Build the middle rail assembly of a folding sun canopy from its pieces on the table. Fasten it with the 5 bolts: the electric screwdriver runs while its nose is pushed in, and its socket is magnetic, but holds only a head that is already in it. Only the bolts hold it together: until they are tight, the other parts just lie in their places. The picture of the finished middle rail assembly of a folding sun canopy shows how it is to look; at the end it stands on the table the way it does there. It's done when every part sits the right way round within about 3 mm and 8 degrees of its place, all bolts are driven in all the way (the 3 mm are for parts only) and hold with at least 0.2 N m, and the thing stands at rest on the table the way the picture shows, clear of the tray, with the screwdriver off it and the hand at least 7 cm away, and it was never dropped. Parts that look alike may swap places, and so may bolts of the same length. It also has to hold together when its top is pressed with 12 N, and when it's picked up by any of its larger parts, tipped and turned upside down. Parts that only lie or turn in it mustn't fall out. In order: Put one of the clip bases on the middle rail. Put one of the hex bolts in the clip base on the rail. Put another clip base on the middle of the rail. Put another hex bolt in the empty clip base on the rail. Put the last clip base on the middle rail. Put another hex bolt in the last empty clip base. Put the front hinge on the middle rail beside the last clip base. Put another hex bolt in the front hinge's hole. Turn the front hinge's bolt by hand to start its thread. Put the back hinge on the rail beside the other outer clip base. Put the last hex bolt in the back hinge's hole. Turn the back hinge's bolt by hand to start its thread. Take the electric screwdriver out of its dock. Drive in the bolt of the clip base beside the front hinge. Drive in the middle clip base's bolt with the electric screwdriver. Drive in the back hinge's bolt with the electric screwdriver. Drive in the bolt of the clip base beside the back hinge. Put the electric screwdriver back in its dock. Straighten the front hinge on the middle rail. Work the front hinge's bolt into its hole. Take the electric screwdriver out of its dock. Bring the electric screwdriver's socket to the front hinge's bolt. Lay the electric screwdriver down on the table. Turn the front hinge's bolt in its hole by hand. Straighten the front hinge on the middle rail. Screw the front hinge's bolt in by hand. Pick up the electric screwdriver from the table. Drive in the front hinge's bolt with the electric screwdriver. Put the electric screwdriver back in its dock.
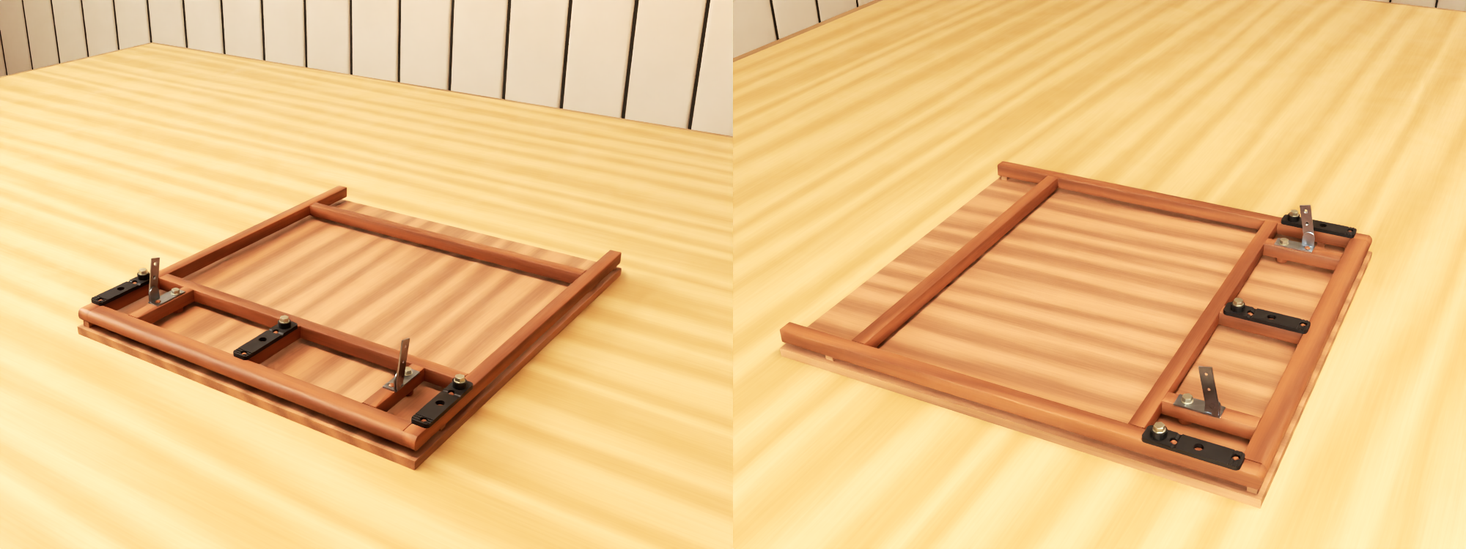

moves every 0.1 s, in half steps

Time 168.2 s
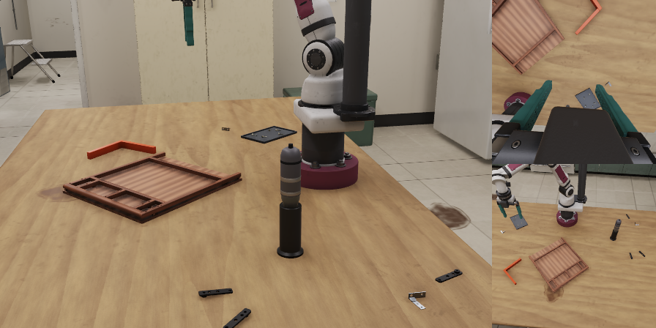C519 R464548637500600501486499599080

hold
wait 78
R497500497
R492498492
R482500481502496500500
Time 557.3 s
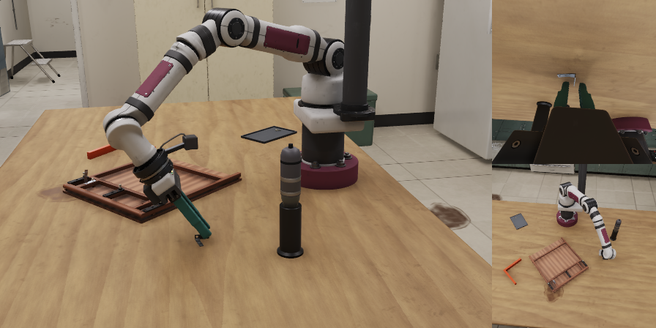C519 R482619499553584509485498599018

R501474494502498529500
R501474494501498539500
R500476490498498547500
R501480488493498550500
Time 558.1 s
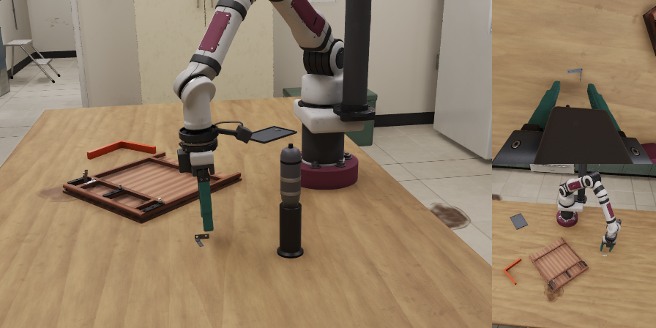C519 R482614495503600502486498599050

R498518498
R500514500
hold
hold
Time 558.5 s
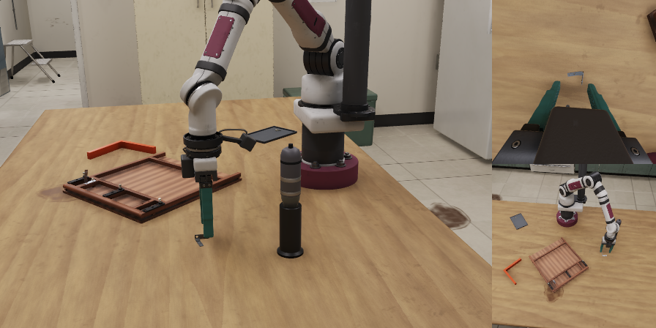C519 R482616495500600500486500599050

hold
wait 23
R500502498
R501504494
R502504492
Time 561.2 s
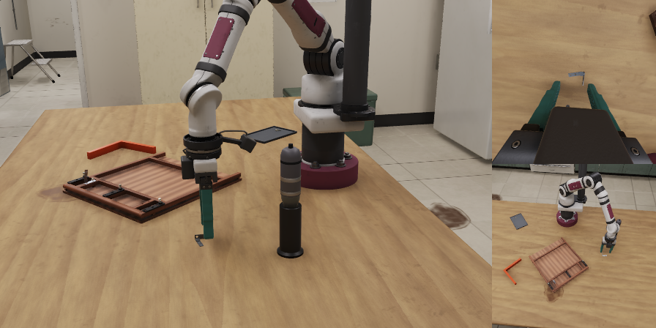C519 R482617494500600500486500599050

R504506493
R503506495
R502504492
R500504492
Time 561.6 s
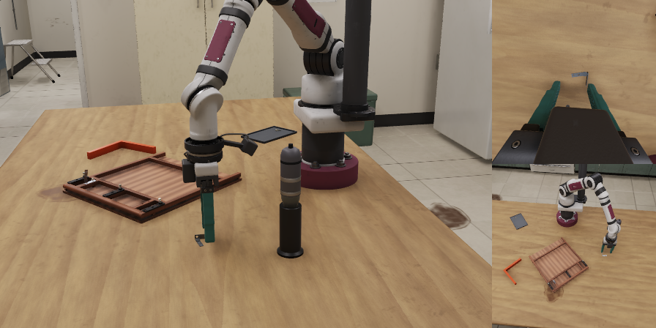C519 R482618493500600501486499599050

R499506494
R501508496500498500500
R501510496
R500512498
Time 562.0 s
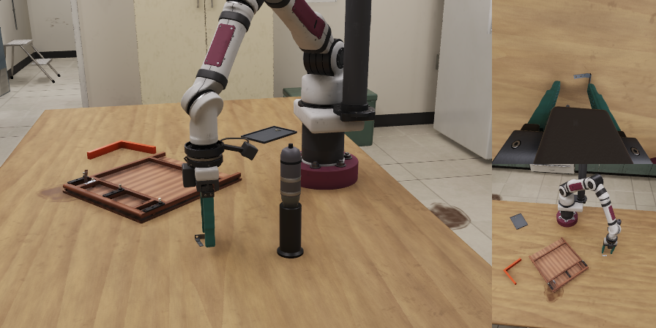C519 R483620492500600501485499599050

R498512500
R500508500
R500500500
hold
hold
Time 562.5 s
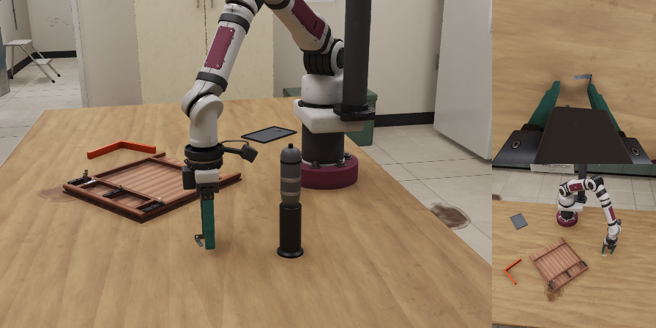C519 R482621492500600501485499599050

hold
hold
hold
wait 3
R500502502
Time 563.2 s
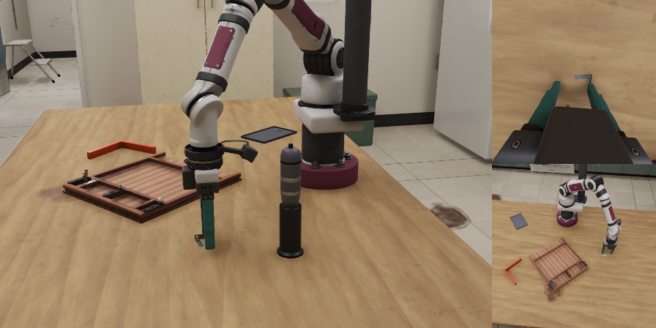C519 R482621492500600501485499599050

R499502504
R500502508
R500504508
R499504506
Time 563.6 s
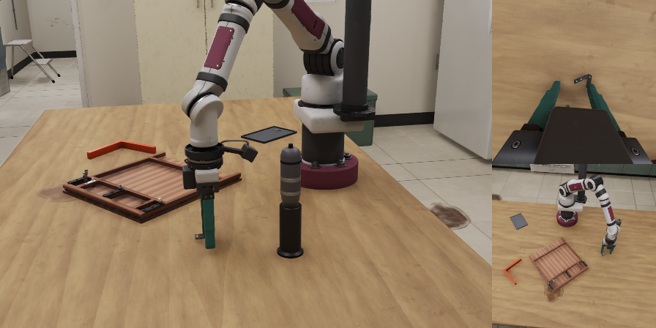C519 R482621493500600501485499599050

R500506502
R500506500
R500506500
R500504500
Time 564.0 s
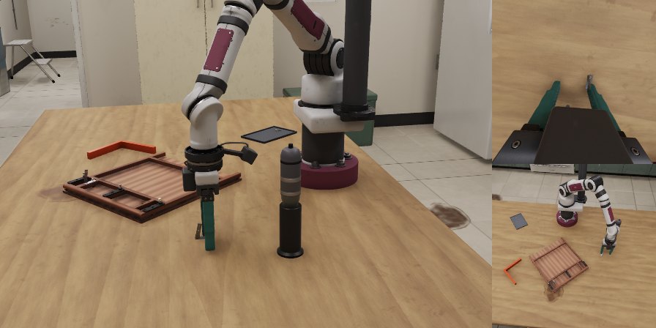C519 R482622493500600501485499599050

R500498500
R500486498
R500474500
R498466502
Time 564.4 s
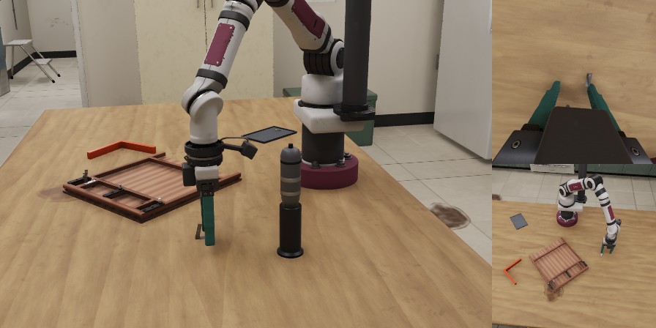C519 R482619493500600500485500599050

R492464506
R487470513500500500476
R481480520
R479490522
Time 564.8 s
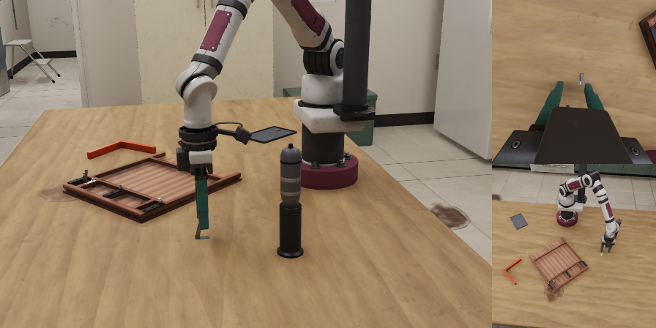C519 R479613496500600500485500599031

R481496518
R487500511
R492500506
hold
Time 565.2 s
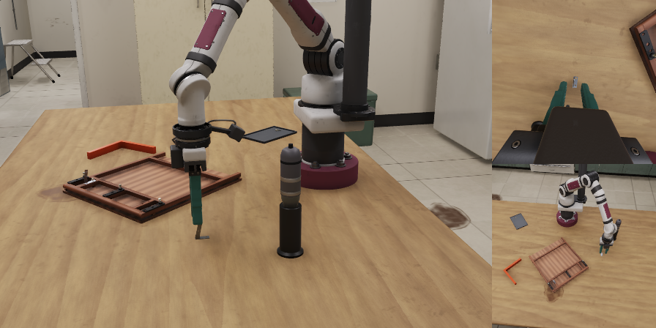C519 R477613499500600500485500599026

hold
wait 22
R500502500500500500488
R502504498
R502508498
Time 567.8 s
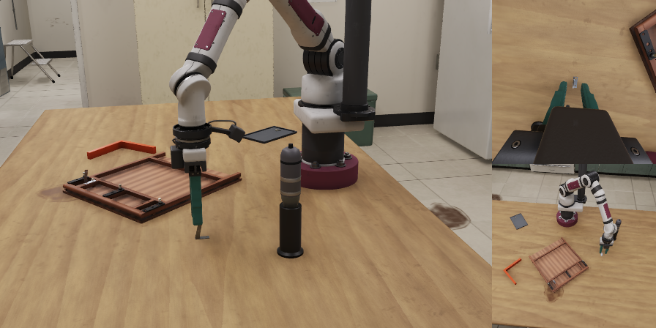C519 R477613498500600500485500599022

R500514498
R500520498
R500522498
R500522500
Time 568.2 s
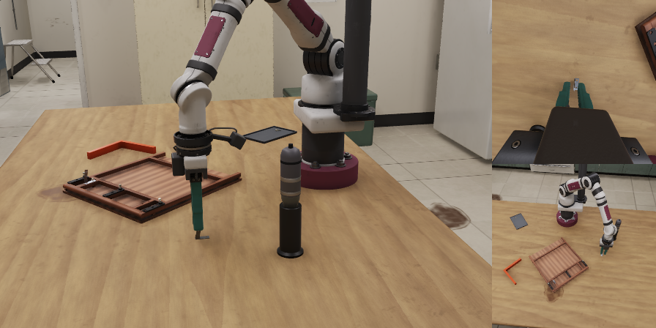C519 R477617498500600501485499599014

R498516500
R500508500
R500504500
hold
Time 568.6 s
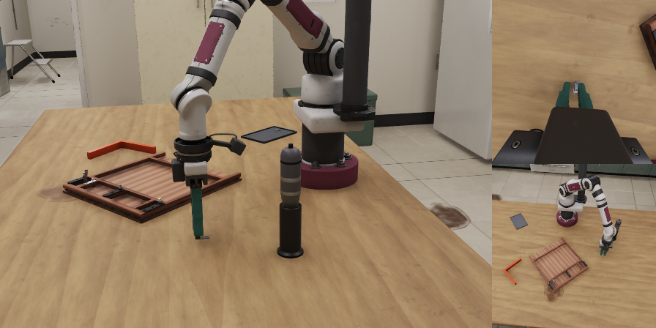C519 R477619498500600500485500599014

hold
R500500500500500500486
hold
hold
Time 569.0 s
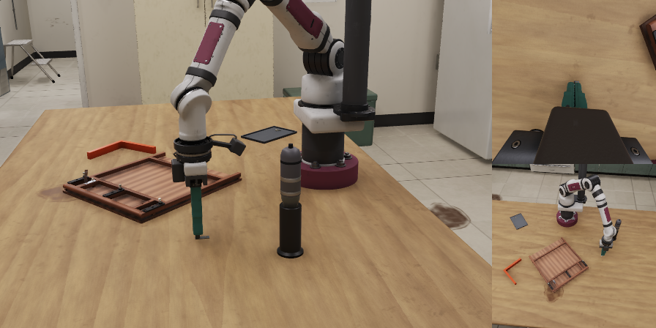C519 R477619498500600500485500599000

hold
hold
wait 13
R500496500
R500490500
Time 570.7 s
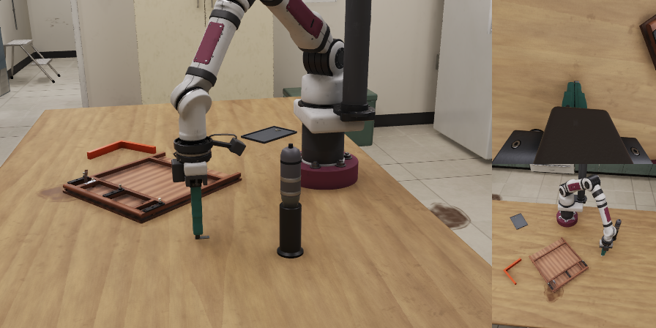C519 R477619498500600500485500599000

R500480502
R494468507500496500500
R481460518500488500500
R465458535500478500500
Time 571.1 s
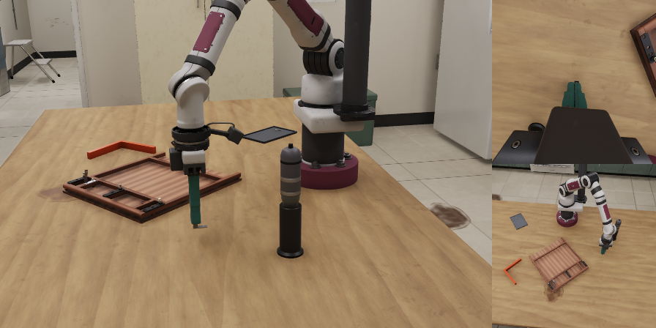C519 R476613500500600500481500598000

R451462552502468500500
R438470566502458500500
R430478574502452500500
R425482577502450500500
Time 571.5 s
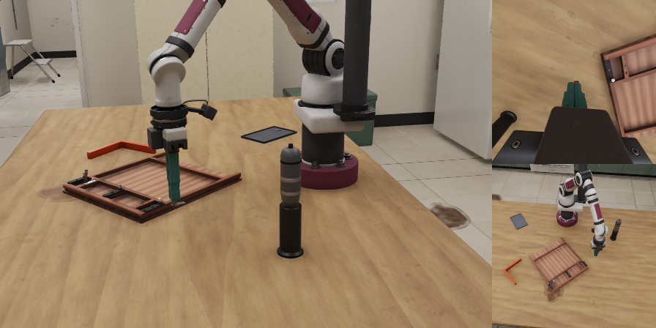C519 R464607513500600500455500589000

R425490575502452500500
R430502572502456500500
R443512561502462500500
R459520544502472502500
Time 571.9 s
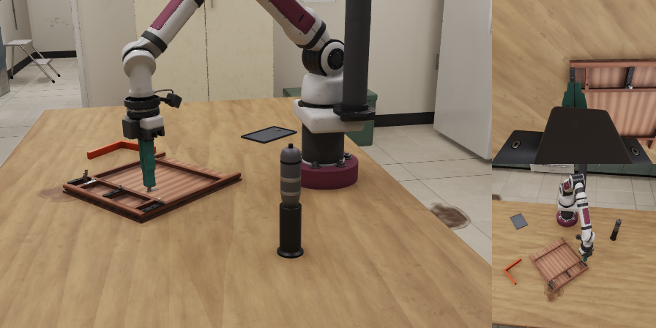C519 R450606527501600500429500571000

R475524527502484502500
R489522512502492502500
R497516503
hold
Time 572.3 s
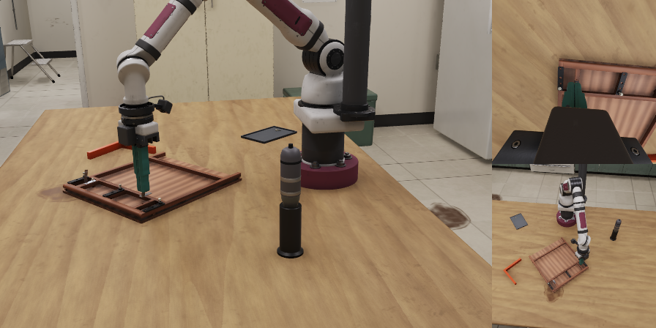C519 R447610531500600501424499565000

hold
hold
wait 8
R500504500
R500510502500500498500
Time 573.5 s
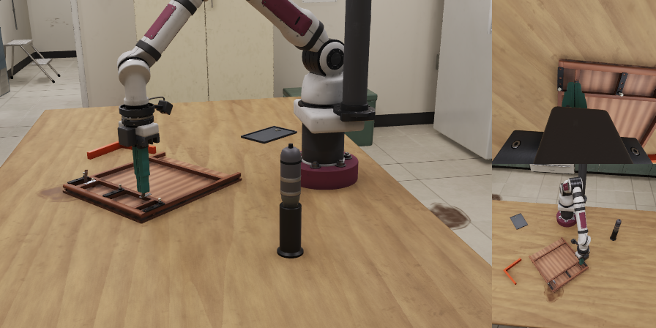C519 R447611531499600501424499565000

R502512502
R502512502
R500510502
hold
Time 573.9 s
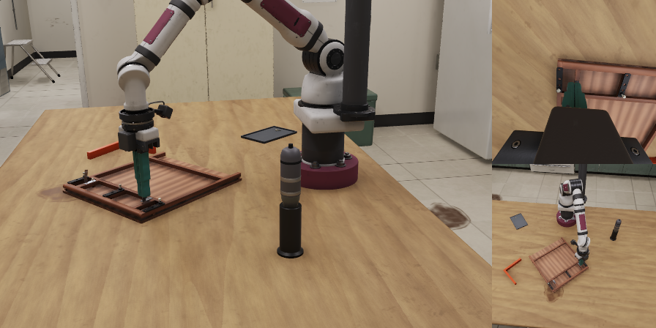C519 R447613531500600501424499565000

R500502500
R500502500
R500502498
R500502498
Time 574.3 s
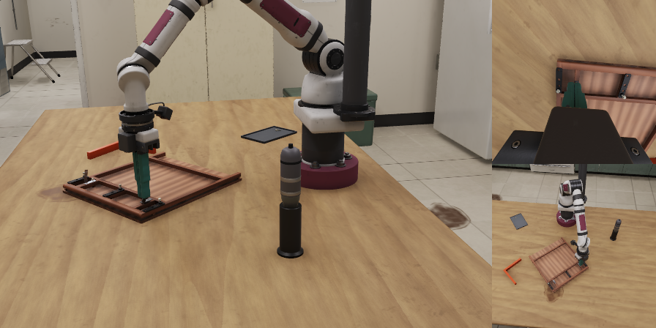C519 R447614531500600501424499565000

R502502500
hold
R500500502
hold
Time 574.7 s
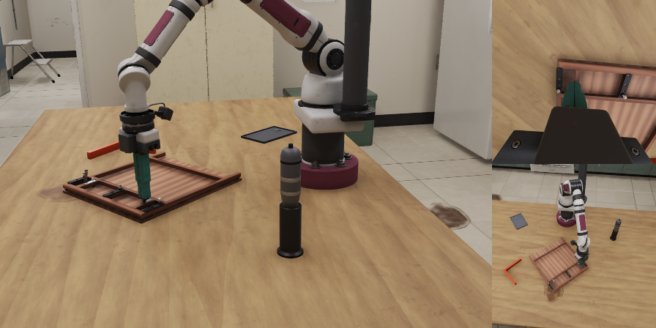C519 R447614531500600501424499565000

R498502500
R500502498
hold
R500502500
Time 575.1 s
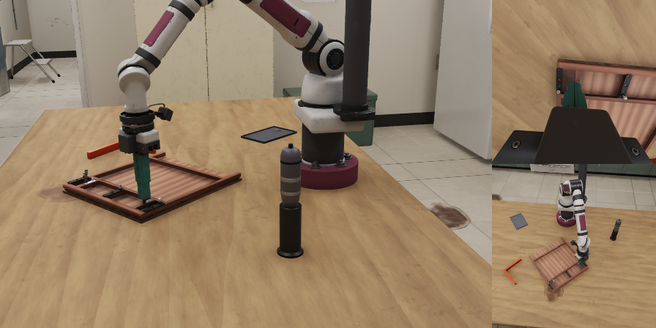C519 R447614531500600501424499565000

hold
R500504500
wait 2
R500500500
hold
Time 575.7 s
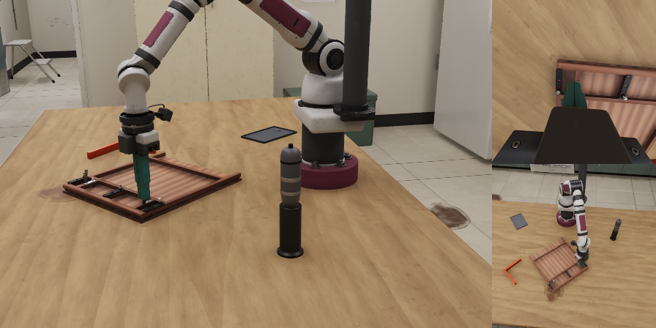C519 R447615531500600501424499565000

hold
hold
hold
hold
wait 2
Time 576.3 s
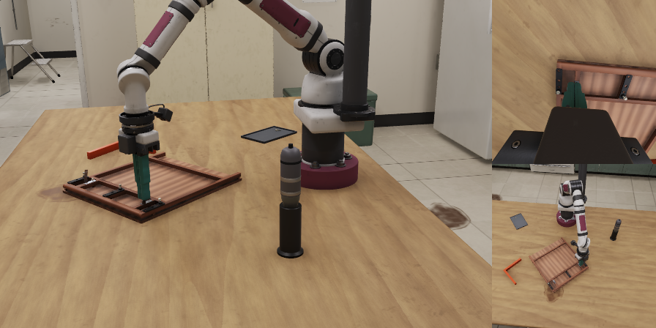C519 R447615531500600501424499565000

hold
hold
hold
hold
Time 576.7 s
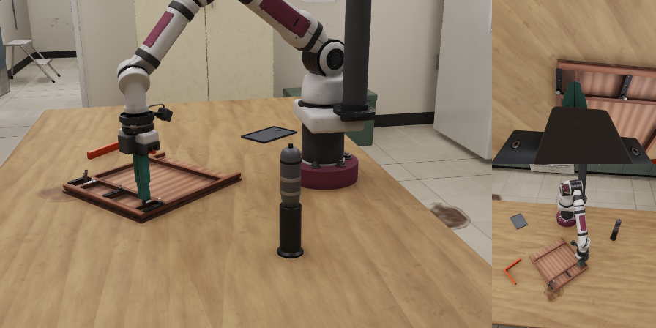C519 R447615531500600501424499565000

R500500500500500500514
R502500500500500500511
hold
R500500500
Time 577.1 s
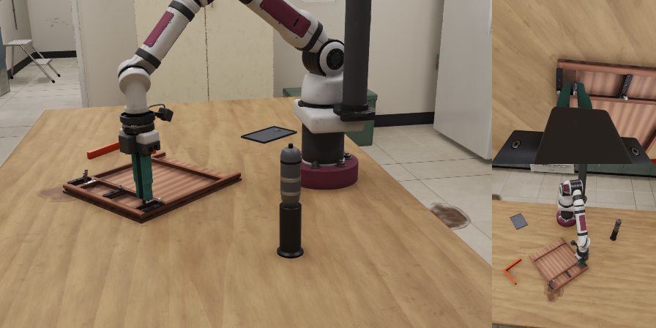C519 R447615531500600501424499565011

hold
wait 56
R500496500
R500490500
R502478502
